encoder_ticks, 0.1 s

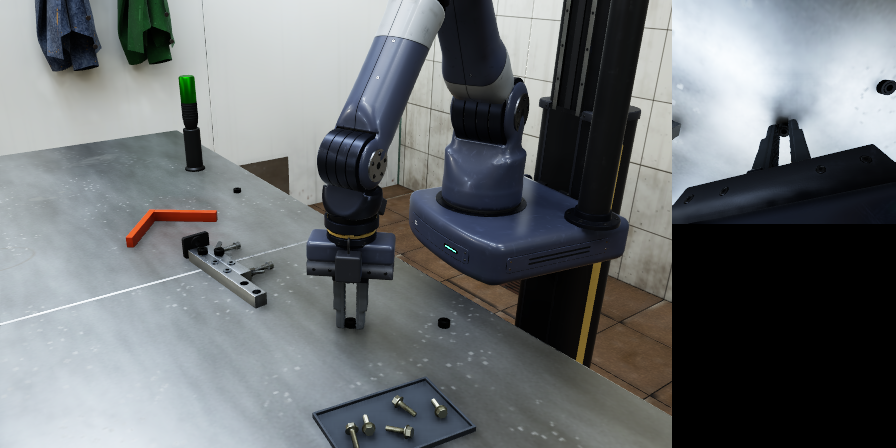R joints -32 43 96 0 41 -28, 422 225 774, 0 0 -100, -87 50 0, 16. Torso joints 430. Base. Camera 716 884 1218, -35 -85 -39, -92 38 0
1685,2539,3138,2047,2513,1728,16,430,0,0,2048

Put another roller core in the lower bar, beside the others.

1695,2510,3136,2047,2544,1726,0,430,0,0,2048
